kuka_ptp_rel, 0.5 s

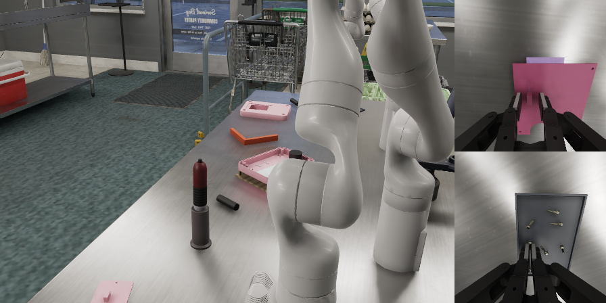R joints -46 41 22 112 -26 33 59, 261 -698 28, -1 0 -100, -43 -90 0, 2. L joints -60 40 16 109 -18 33 83, 197 739 35, -1 0 -100, 9 -100 0, 28. Camera 152 1186 579, 29 -87 -39, -95 -32 0

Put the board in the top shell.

R: GRIP(0.0)
L: PTP_REL {A1 -0.67, A2 0.13, A3 -0.47, A4 -0.14, A5 -0.26, A6 0.23, A7 0.48}
L: GRIP(0.4)
